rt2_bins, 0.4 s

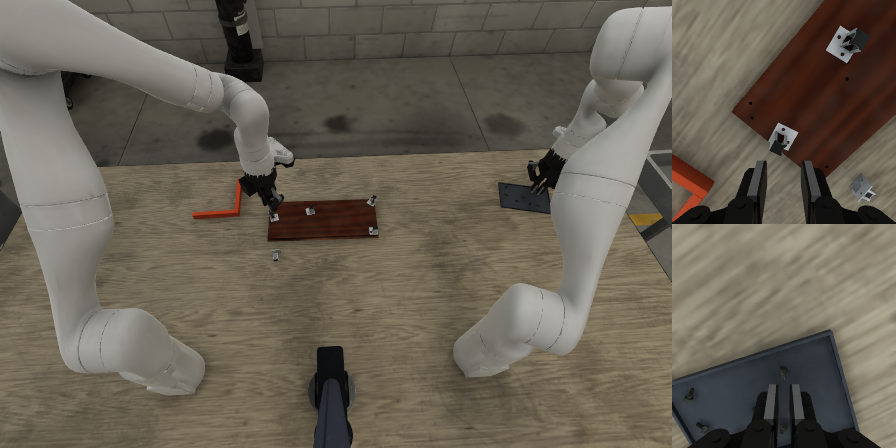R 511 -642 44, 0 0 -100, -53 -85 0, 8. L 458 147 96, 0 0 -100, -76 -65 0, 25. Camera -90 -4 813, 55 -3 -84, -5 -100 0

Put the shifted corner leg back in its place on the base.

0 128 128 128 128 128 128 228 131 130 121 128 128 54 180
